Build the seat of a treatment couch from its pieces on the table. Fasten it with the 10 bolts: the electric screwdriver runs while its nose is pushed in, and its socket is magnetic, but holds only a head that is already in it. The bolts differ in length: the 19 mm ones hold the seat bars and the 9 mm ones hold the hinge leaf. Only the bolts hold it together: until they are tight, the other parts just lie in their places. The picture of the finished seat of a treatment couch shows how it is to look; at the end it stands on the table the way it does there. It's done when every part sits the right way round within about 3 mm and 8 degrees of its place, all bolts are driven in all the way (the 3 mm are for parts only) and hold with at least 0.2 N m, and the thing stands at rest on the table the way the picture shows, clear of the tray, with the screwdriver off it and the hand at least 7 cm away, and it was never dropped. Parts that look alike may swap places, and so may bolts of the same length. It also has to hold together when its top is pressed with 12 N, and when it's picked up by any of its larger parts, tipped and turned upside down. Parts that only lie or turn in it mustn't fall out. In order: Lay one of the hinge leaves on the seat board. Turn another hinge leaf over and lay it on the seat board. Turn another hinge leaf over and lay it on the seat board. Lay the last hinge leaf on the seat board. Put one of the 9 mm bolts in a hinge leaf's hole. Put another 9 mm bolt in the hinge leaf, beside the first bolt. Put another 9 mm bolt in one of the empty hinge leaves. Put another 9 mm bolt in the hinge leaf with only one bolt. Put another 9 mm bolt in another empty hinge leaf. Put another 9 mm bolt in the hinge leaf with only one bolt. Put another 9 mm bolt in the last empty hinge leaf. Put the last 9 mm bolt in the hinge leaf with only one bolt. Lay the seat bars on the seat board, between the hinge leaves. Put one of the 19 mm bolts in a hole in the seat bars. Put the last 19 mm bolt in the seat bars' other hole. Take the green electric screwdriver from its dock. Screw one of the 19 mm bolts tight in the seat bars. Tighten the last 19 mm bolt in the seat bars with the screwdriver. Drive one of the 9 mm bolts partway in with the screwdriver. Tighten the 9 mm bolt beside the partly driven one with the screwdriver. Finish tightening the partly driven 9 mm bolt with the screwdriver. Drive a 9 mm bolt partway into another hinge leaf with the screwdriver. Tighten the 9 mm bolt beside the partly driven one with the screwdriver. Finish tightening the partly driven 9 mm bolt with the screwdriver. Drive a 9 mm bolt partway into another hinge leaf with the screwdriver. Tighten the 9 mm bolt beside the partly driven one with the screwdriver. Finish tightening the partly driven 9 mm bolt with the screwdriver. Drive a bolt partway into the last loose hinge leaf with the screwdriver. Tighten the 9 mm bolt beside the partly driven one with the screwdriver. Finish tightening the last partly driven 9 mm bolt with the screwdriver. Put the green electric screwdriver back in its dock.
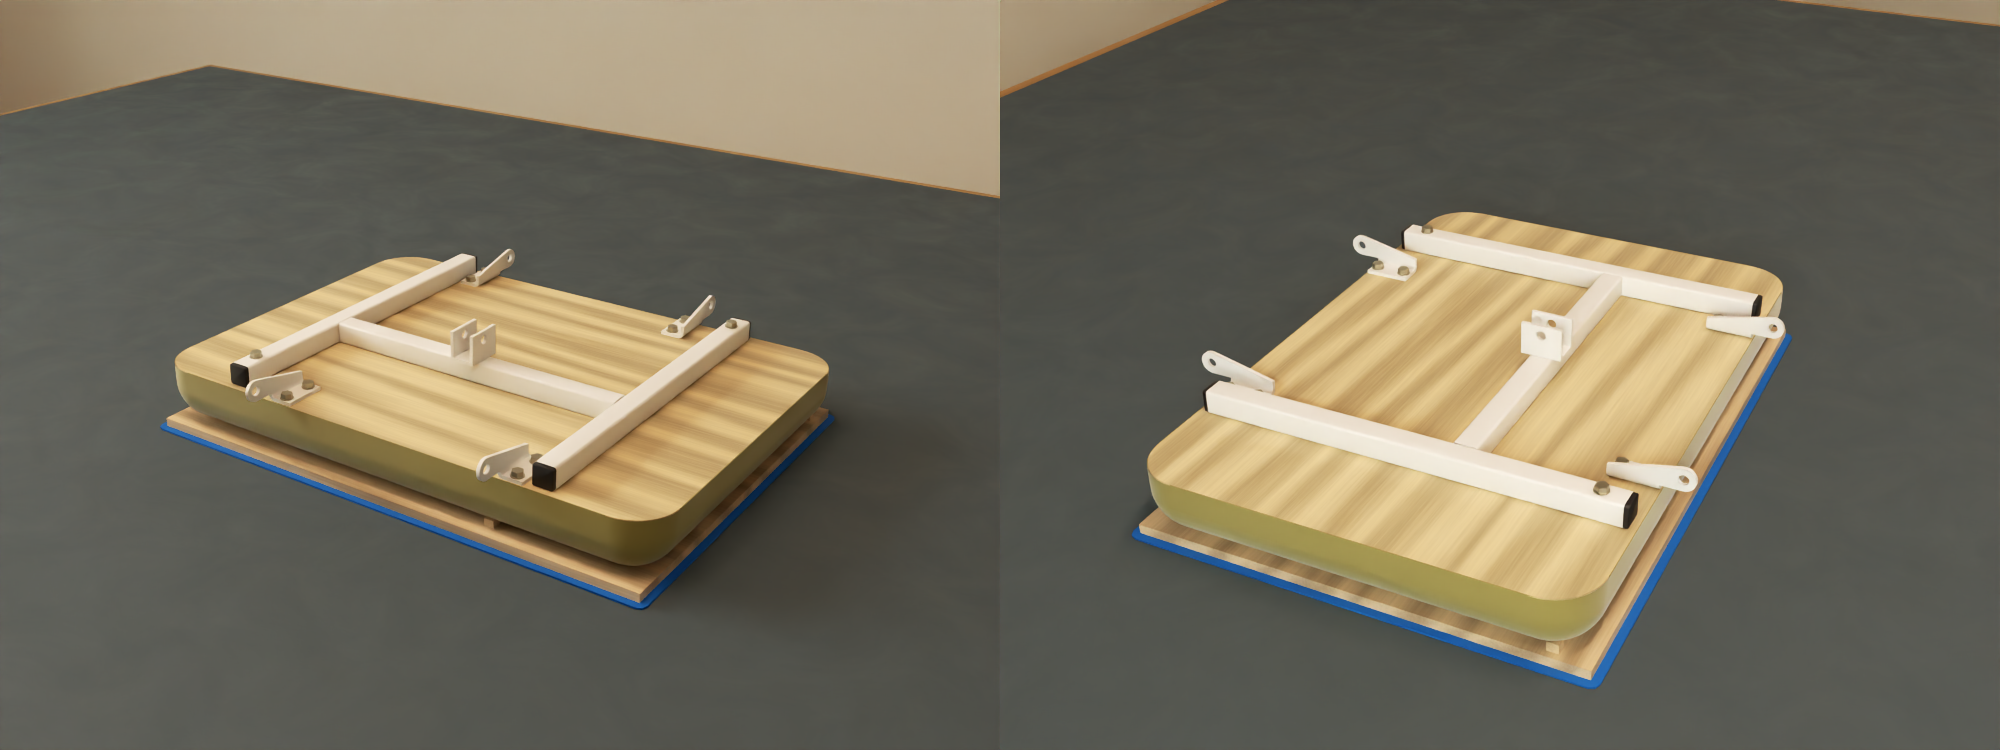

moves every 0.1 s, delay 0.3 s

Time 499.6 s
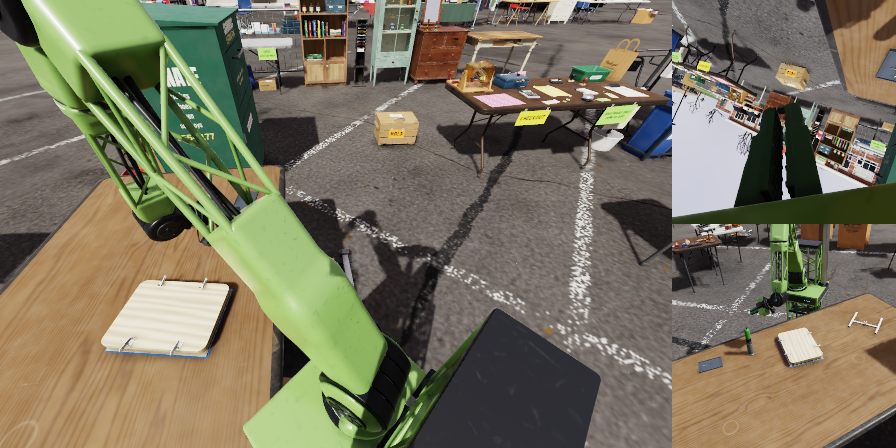C545 R421642409548553570418556514006e425499343

B456542540
B461539537
B466536533
B471533530
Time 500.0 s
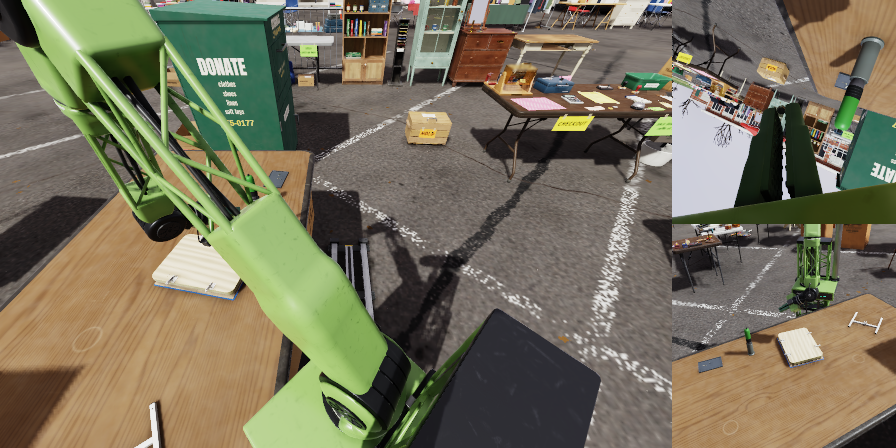C545 R421642409548553570418556514006e424499339

B475529526
B480524521
B485519516
B490514511
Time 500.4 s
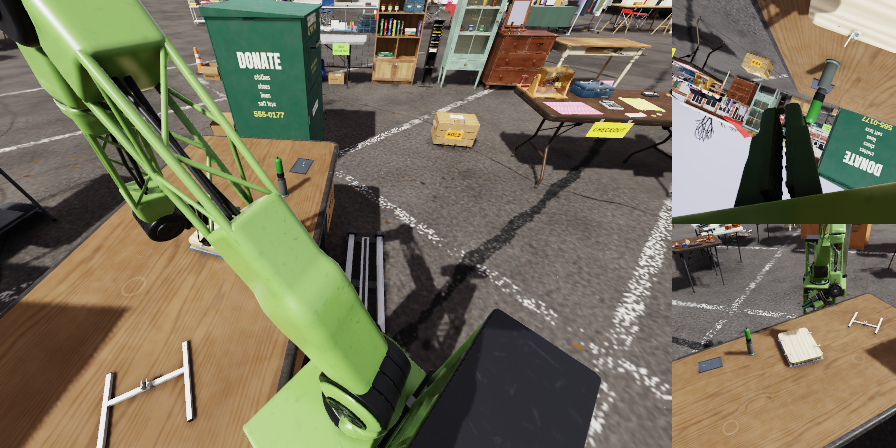C545 R421642409548553570418556514006e425499341

B495508506
hold
hold
hold
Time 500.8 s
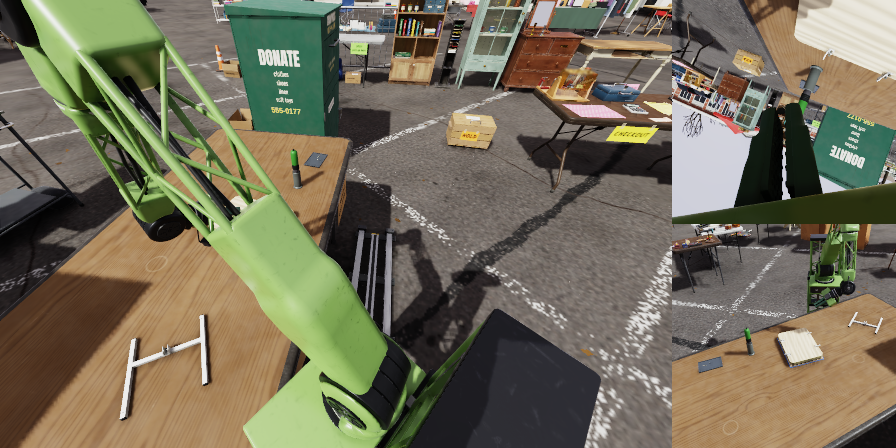C545 R421642409548553570418556514006e425499343

hold
hold
hold
hold
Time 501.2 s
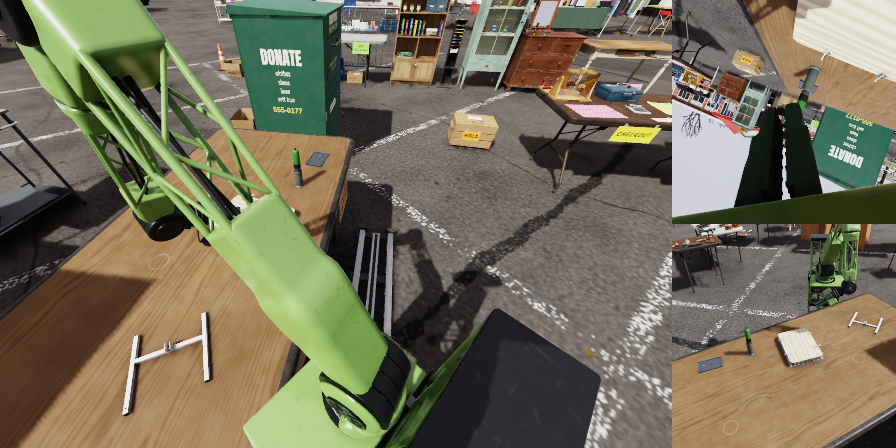C545 R421642409548553570418556514006e425499343

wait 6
R500501500500501501500
R501504501499504503500
R502509503497508507500
R502515505496512511500
R503521506495518516500
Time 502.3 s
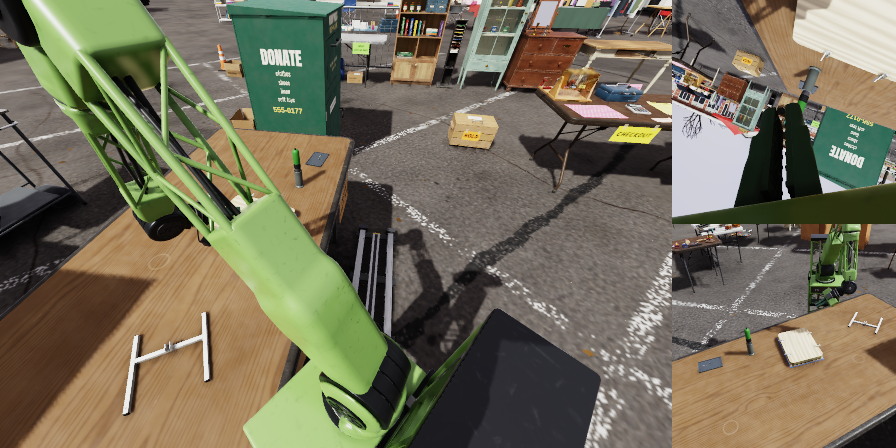C545 R421642409549554568418554516006e426499344

R503526508493522520500
R503527509492524522500
R502528509492526523500
R501528509491526523500
